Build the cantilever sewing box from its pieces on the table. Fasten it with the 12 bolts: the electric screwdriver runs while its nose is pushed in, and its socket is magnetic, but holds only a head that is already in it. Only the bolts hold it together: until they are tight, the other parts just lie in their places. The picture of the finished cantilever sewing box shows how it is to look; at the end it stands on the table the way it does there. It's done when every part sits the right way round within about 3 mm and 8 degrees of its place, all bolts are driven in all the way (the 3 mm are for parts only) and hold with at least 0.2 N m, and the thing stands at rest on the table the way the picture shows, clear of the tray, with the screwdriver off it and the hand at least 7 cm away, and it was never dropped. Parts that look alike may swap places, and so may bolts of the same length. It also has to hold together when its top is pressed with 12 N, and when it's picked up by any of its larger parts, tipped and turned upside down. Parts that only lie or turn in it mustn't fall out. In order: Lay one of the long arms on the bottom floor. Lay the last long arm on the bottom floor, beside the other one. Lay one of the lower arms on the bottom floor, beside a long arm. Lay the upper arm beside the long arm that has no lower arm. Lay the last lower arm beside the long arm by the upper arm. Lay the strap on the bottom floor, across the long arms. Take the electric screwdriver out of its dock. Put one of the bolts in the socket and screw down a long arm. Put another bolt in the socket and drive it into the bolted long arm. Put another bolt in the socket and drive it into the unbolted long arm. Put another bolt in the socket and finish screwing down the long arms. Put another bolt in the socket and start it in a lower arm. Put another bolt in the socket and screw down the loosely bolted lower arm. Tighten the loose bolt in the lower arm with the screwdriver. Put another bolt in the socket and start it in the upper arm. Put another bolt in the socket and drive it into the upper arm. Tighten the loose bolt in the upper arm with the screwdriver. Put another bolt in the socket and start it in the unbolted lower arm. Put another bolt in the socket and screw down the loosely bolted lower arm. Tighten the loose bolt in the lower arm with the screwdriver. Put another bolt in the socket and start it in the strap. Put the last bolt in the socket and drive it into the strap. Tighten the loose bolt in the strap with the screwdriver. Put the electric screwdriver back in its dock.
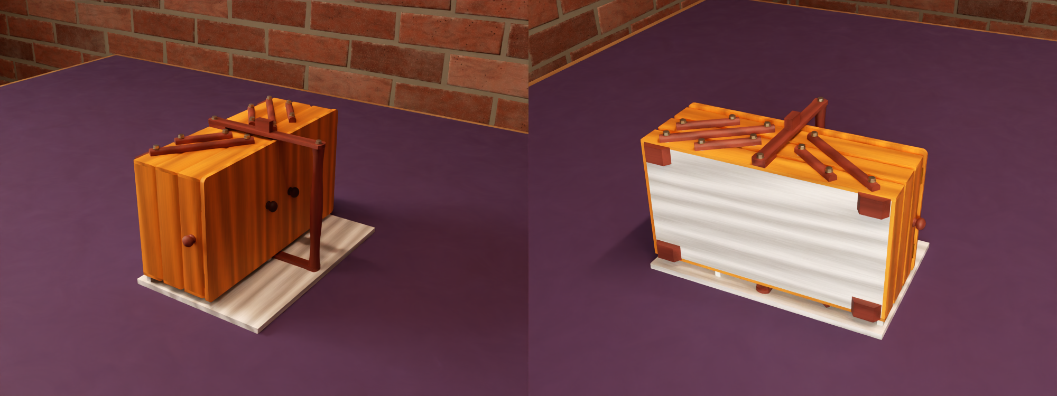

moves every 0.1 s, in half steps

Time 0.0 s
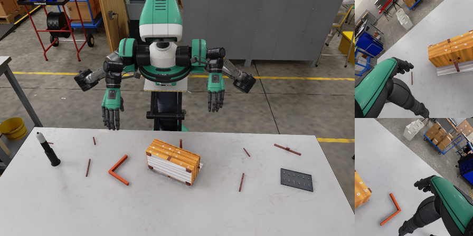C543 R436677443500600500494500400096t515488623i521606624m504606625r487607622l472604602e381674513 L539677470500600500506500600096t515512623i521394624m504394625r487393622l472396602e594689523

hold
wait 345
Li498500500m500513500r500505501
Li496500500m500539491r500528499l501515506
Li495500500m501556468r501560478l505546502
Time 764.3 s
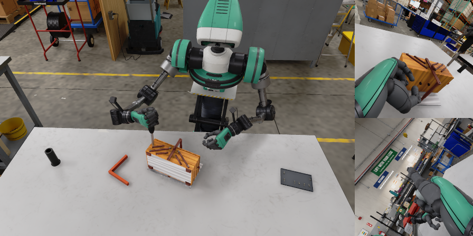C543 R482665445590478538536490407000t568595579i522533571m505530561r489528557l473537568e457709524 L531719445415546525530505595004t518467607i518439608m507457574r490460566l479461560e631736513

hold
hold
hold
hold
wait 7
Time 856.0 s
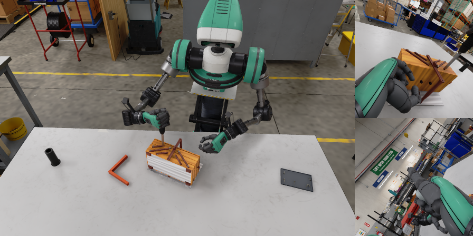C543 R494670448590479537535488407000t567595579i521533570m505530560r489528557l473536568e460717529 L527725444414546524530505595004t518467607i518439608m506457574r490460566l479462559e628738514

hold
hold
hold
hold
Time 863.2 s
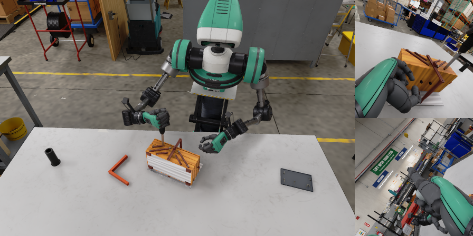C543 R494670448590479537535488407000t567595579i521533570m505530560r489528557l473536568e460717529 L527725444414546524530505595004t518467607i518439608m506457574r490460566l479462559e628738514

hold
hold
hold
hold
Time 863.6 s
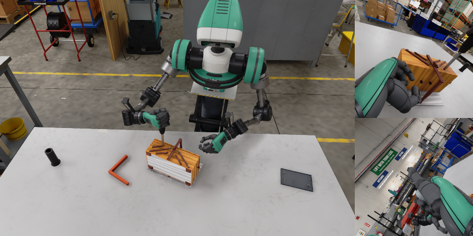C543 R494670448590479537535488407000t567595579i521533570m505530560r489528557l473536568e460717529 L527725444414546524530505595004t518467607i518439608m506457574r490460566l479462559e628738514

hold
hold
hold
hold
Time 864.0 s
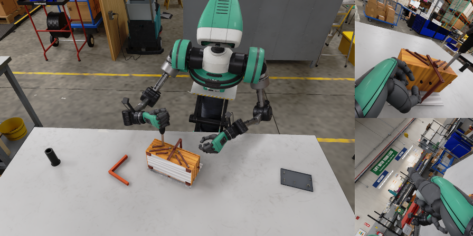C543 R494670448590479537535488407000t567595579i521533570m505530560r489528557l473536568e460717529 L527725444414546524530505595004t518467607i518439608m506457574r490460566l479462559e628738514

hold
R499506498
R499502498
R500500500
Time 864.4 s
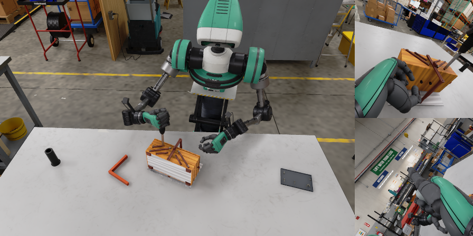C543 R494670448590479537535488407000t567595579i521533570m505530560r489528557l473536568e460717529 L527725444414546524530505595004t518467607i518439608m506457574r490460566l479462559e628738514

R500496500
R500494500
R500488500
R500486500
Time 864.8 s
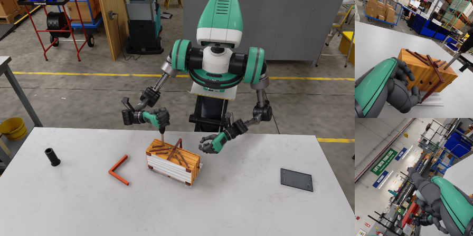C543 R494669448590479537535489407000t567595579i521533570m505530560r489528557l473536568e460717529 L526725444415546524530505595004t518467607i518439608m506457574r490460566l479462559e628738514

R501484502
R493490500
R479492496
R458490493
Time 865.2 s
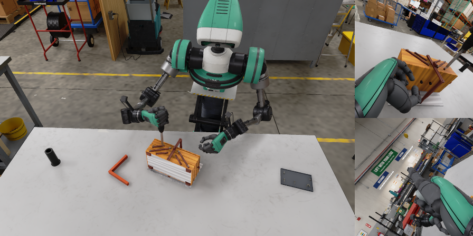C543 R492667448590478537535489407000t567595579i521533570m505530560r489528557l473536568e459715528 L526725444414546524530505595004t518467607i518439608m506457574r490460566l479462559e628738514

R444488490
R450490491
R467498497
R486500499
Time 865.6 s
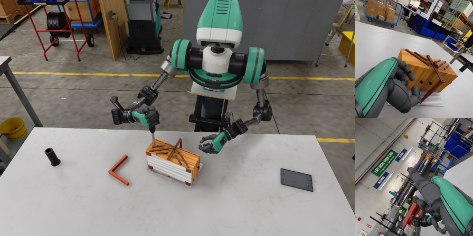C543 R483665446590478537535489407000t567595579i521533570m505530560r489528557l473536568e457710525 L526725444415546524530505595004t518467607i518439608m506457574r490460566l479462559e628738514

R496500500
hold
hold
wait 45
R501500502
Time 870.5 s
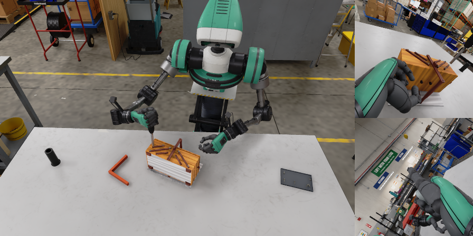C543 R482666446590478537535489407000t567595579i521533570m505530560r489528557l473536568e457710525 L526725444415546524530505595004t518467607i518439608m506457574r490460566l479462559e628738514

R501504502
R501506502
R500504500
R500502500
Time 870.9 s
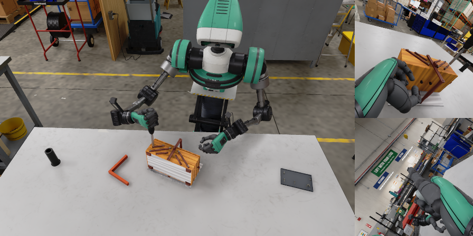C543 R482667446590478537535489407000t567595579i521533570m505530560r489528557l473536568e457711525 L526725444415546524530505595004t518467607i518439608m506457574r490460566l479462559e628738514

R501502502
R501502502
R501502502
hold
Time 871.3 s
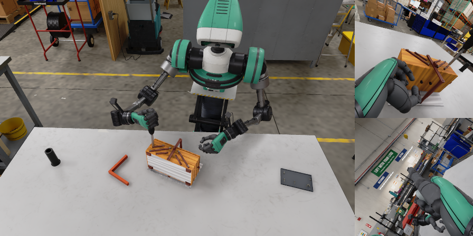C543 R482668446590478537535489407000t567595579i521533570m505530560r489528557l473536568e458711525 L526725444415546524530505595004t518467607i518439608m506457574r490460566l479462559e628738514

hold
hold
hold
hold
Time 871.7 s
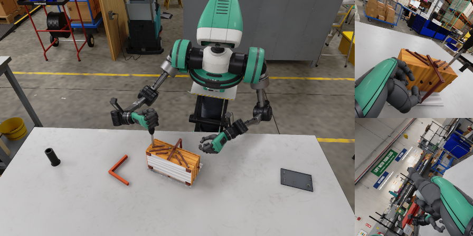C543 R482668446590478537535489407000t567595579i521533570m505530560r489528557l473536568e458711525 L526725444415546524530505595004t518467607i518439608m506457574r490460566l479462559e628738514

hold
hold
hold
hold
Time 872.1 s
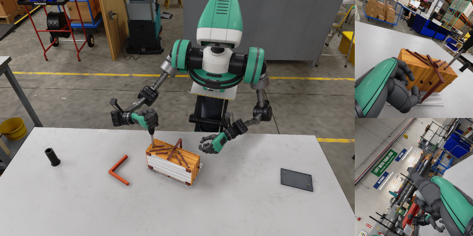C543 R482668446590478537535489407000t567595579i521533570m505530560r489528557l473536568e458711525 L526725444415546524530505595004t518467607i518439608m506457574r490460566l479462559e628738514

hold
hold
hold
hold
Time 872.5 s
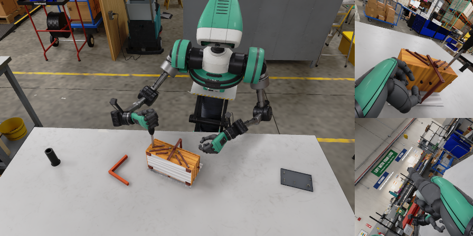C543 R482668446590477537535489407000t567595579i521533570m505530560r489528557l473536568e458711525 L526725444415546524530505595004t518467607i518439608m506457574r490460566l479462559e628738514

hold
hold
hold
hold
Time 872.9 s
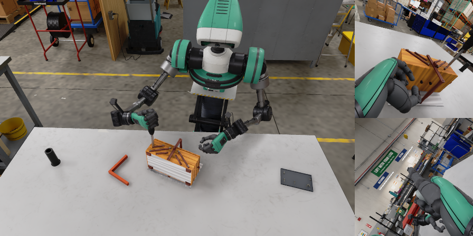C543 R482668446590477537535489407000t567595579i521533570m505530560r489528557l473536568e458711525 L526725444415546524530505595004t518467607i518439608m506457574r490460566l479462559e628738514

hold
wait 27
R501498502
R501504502
R501508502
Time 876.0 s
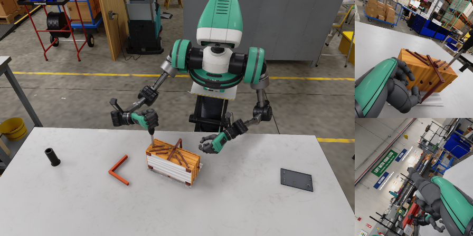C543 R482668446590477537535489407000t567595579i521533570m505530560r489528557l473536568e458711525 L526725444415546524530505595004t518467607i518439608m506457574r490460566l479462559e628738514

R503510501
R502512499
hold
hold
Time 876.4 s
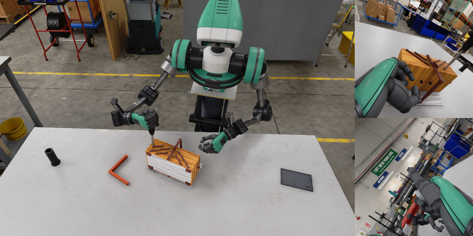C543 R482669446590479537535488407000t567595579i521533570m505530560r489528557l473536568e458711526 L527725444414546524530505595004t518467607i518439608m506457574r490460566l479462559e628738514

hold
hold
R499508498
hold
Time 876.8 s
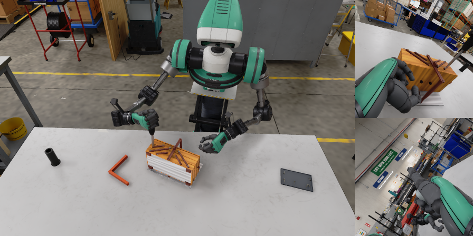C543 R483669446590479537535488407000t567595579i521533570m505530560r489528557l473536568e458711526 L527725444414546524530505595004t518467607i518439608m506457574r490460566l479462559e628738514

hold
hold
hold
hold
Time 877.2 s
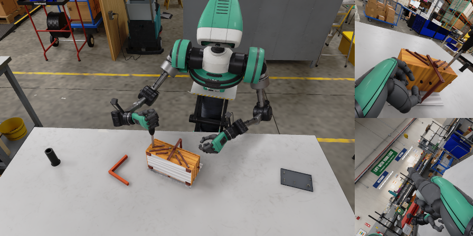C543 R483669446590479537535488407000t567595579i521533570m505530560r489528557l473536568e458711526 L527725444414546524530505595004t518467607i518439608m506457574r490460566l479462559e628738514

hold
R498508497
hold
R499508498
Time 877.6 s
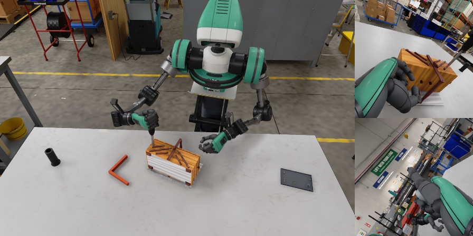C543 R482669446590479537535488407000t567595579i521533570m505530560r489528557l473536568e458711526 L527725444414546524530505595004t518467607i518439608m506457574r490460566l479462559e628738514

hold
R499508498
hold
hold
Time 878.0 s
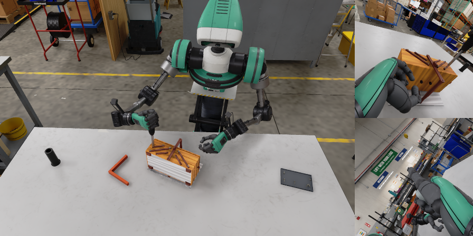C543 R482669446590479537535488407000t567595579i521533570m505530560r489528557l473536568e458712526 L527725444414546524530505595004t518467607i518439608m506457574r490460566l479462559e628738514

hold
hold
R499508498
hold
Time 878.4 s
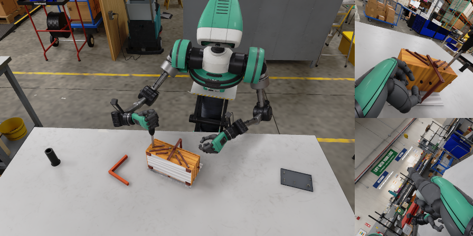C543 R482670446590479537535488407000t567595579i521533570m505530560r489528557l473536568e458712526 L527725444414546524530505595004t518467607i518439608m506457574r490460566l479462559e628738514

hold
R501508497
hold
R499508498r500502496
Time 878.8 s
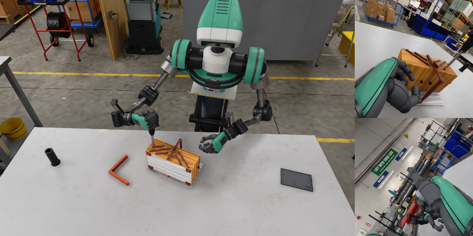C543 R483670446590479537536488407000t567595579i521533570m505530560r489528557l473536568e458711525 L526725444414546524530505595004t518467607i518439608m506457574r490460566l479462559e628738514

R499508498
hold
hold
R499510498
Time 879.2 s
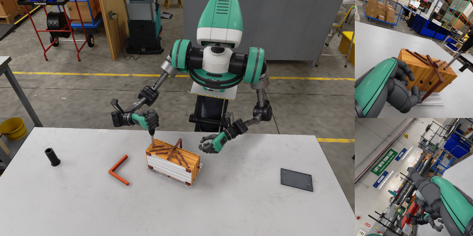C543 R483670446590479537535488407000t567595579i521533570m505530560r489528557l473536568e458712526 L527725444414546524530505595004t518467607i518439608m506457574r490460566l479462559e628738514

hold
hold
hold
hold
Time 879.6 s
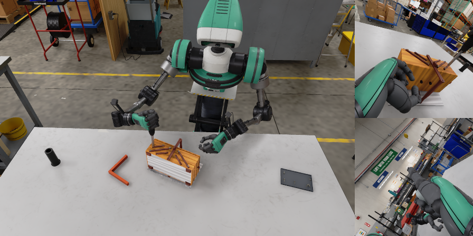C543 R483670446590479537535488407000t567595579i521533570m505530560r489528557l473536568e458712526 L527725444414546524530505595004t518467607i518439608m506457574r490460566l479462559e628738514

hold
hold
hold
hold
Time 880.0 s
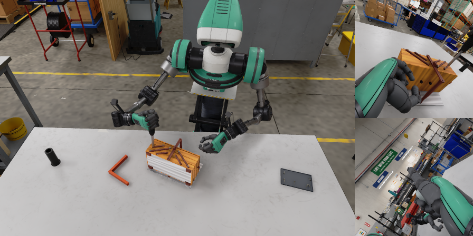C543 R483670446590479537535488407000t567595579i521533570m505530560r489528557l473536568e458712526 L527725444414546524530505595004t518467607i518439608m506457574r490460566l479462559e628738514

hold
hold
hold
hold
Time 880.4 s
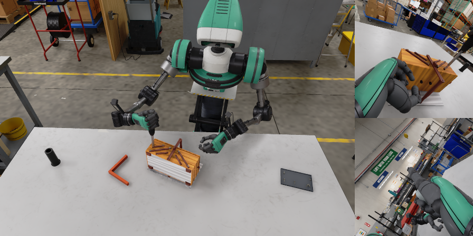C543 R483670446590479537535488407000t567595579i521533570m505530560r489528557l473536568e458712526 L527725444414546524530505595004t518467607i518439608m506457574r490460566l479462559e628738514

hold
hold
hold
hold
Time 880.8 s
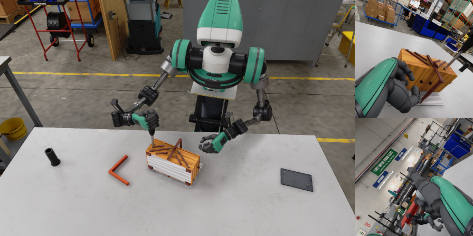C543 R483670446590479537535488407000t567595579i521533570m505530560r489528557l473536568e458712526 L527725444414546524530505595004t518467607i518439608m506457574r490460566l479462559e628738514

hold
hold
hold
hold
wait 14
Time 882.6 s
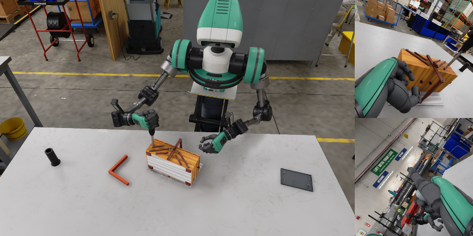C543 R483670446590479537535488407000t567595579i521533570m505530560r489528557l473536568e458712526 L527725444414546524530505595004t518467607i518439608m506457574r490460566l479462559e628738514

hold
hold
hold
hold
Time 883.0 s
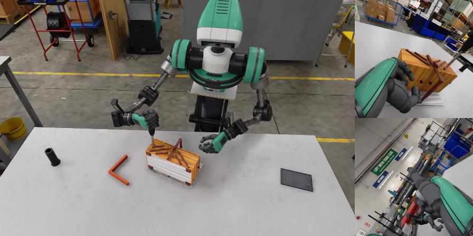C543 R483670446590479537535488407000t567595579i521533570m505530560r489528557l473536568e458712526 L527725444414546524530505595004t518467607i518439608m506457574r490460566l479462559e628738514

hold
hold
hold
hold
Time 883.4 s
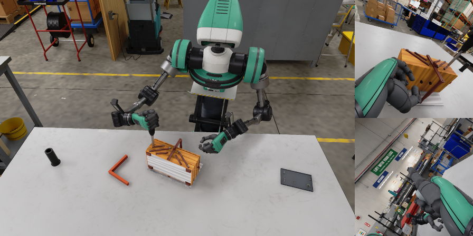C543 R483670446590479537535488407000t567595579i521533570m505530560r489528557l473536568e458712526 L527725444414546524530505595004t518467607i518439608m506457574r490460566l479462559e628738514

hold
hold
hold
hold
